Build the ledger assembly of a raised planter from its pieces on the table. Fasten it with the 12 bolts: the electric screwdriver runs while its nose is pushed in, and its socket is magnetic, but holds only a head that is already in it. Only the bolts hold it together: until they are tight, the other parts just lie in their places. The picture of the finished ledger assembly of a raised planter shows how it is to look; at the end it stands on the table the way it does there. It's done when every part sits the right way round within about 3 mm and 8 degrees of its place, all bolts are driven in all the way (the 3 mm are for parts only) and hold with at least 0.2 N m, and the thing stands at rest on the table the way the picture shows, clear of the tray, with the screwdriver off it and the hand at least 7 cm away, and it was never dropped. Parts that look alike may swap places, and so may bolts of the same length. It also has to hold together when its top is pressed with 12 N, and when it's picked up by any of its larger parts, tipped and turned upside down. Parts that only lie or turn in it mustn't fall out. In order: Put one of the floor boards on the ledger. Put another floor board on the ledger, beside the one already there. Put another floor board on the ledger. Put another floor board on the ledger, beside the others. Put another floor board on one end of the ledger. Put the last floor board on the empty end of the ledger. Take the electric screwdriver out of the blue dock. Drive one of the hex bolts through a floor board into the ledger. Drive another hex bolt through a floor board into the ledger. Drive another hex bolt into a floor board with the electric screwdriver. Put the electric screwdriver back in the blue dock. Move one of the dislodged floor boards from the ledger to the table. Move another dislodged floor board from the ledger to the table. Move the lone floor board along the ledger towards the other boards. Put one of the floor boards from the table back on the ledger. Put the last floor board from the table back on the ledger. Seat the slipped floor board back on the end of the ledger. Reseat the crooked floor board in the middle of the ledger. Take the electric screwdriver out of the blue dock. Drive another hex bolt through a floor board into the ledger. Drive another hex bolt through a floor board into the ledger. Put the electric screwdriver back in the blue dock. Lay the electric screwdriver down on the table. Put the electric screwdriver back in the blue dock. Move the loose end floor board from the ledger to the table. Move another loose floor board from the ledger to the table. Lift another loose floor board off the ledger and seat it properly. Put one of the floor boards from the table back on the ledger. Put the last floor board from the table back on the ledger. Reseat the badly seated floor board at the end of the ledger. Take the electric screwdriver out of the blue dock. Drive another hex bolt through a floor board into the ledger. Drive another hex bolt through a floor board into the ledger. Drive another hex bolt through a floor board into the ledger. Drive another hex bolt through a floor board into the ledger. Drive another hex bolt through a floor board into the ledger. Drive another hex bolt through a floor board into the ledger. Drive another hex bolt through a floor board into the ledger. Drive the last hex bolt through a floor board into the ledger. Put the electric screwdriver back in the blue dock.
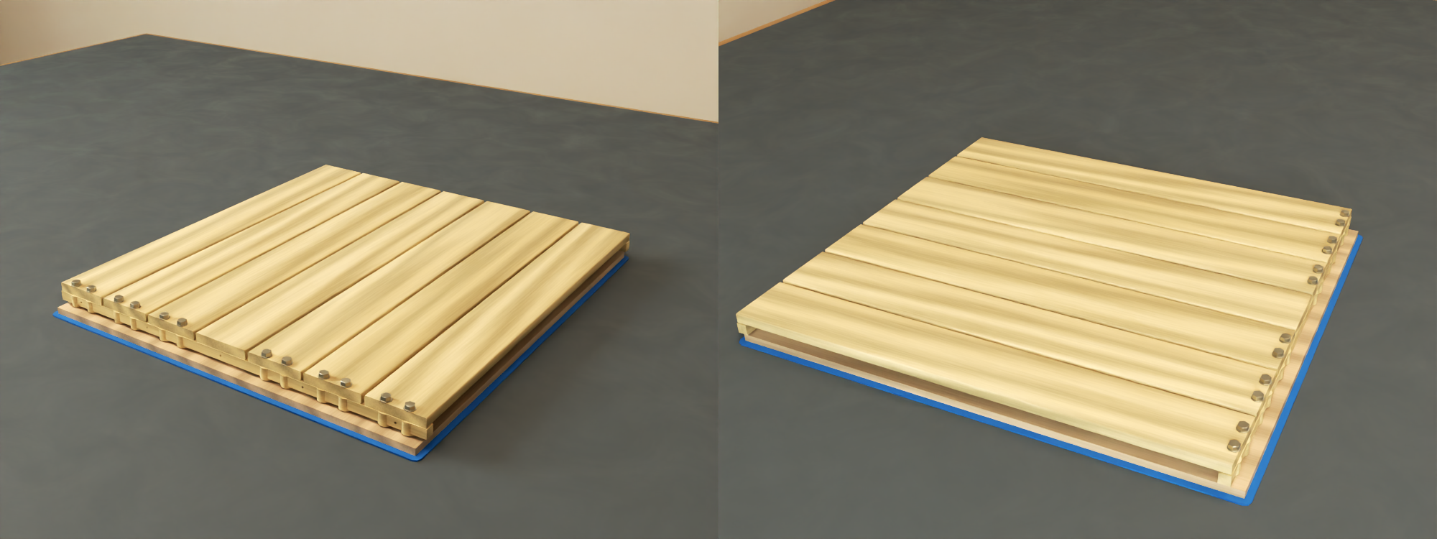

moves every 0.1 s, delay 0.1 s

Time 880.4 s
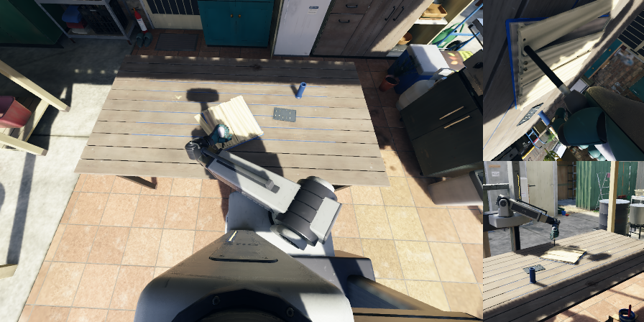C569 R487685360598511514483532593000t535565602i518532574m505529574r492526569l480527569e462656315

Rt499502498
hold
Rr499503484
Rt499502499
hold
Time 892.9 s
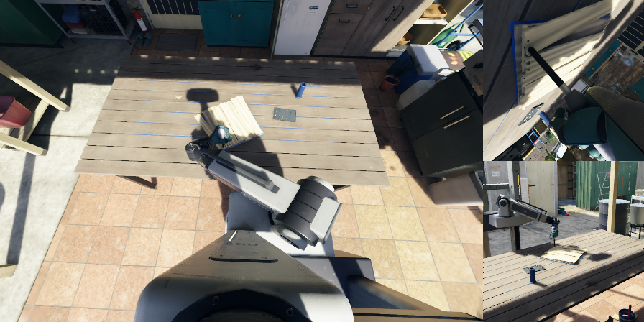C569 R492688355598512515482532593000t536565602i519532574m505529574r492526569l480527569e467659310

Rl503502479
R500498501499501497500
Rt498505496
R500498502l502501479
hold
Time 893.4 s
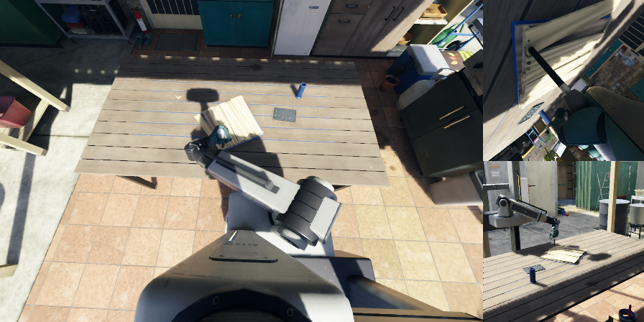C569 R487684358598510514483533593000t536565602i519532574m505529574r492526569l480527569e462656314

hold
hold
Rt499504498
Rl502501479
hold
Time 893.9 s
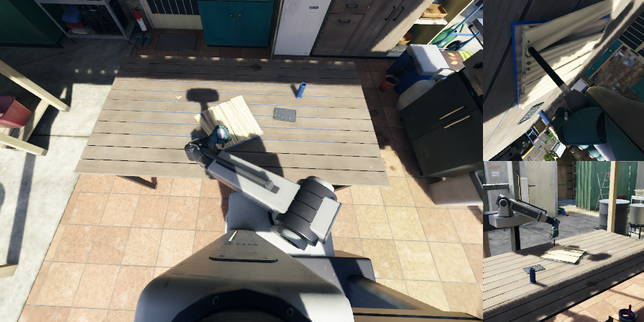C569 R487684358598511514483533593000t536566601i519532574m505529574r492526569l480527569e462656314

hold
Rt498504498r499503483
hold
hold
R500499501500501497500
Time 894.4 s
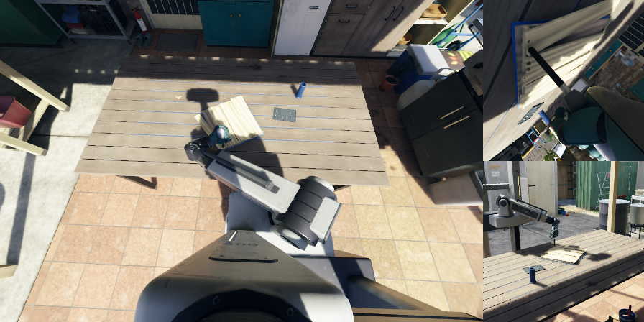C569 R487684358598511514483533593000t536565602i519532574m505529574r492526569l480527569e462656314

hold
hold
Rl502501479
hold
hold
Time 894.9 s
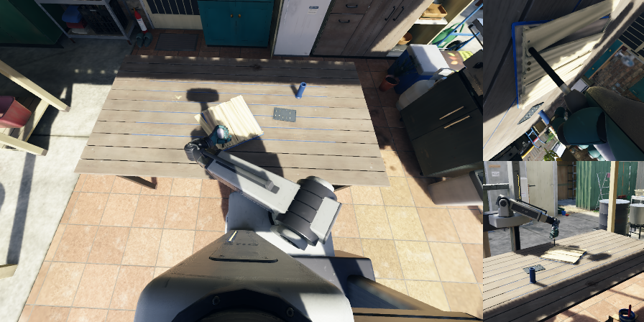C569 R487684358598511514483533593000t536565602i519532574m505529574r492526569l480527569e461656314

R501500501
R502500501
R502500501499500498500
hold
R502499501500501498500
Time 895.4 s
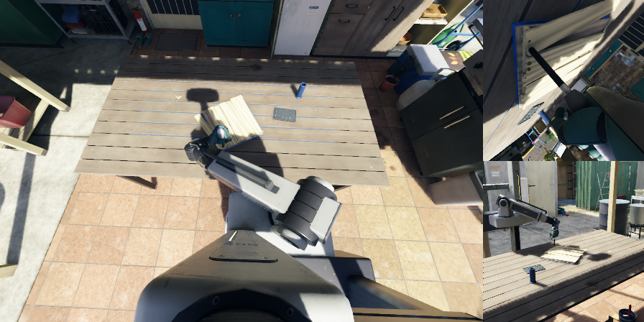C569 R487684358598511515483533593000t536565602i519532574m505529574r492526569l480527569e462656313

R502500501500501498500
hold
hold
hold
hold
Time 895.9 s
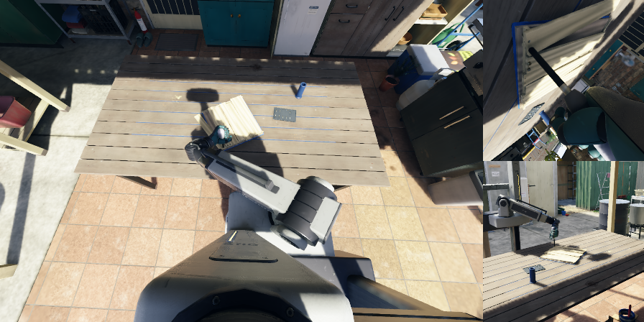C569 R487685358598512514483533593000t536565602i519532574m505529574r492526569l480527569e462656313

hold
hold
hold
hold
hold
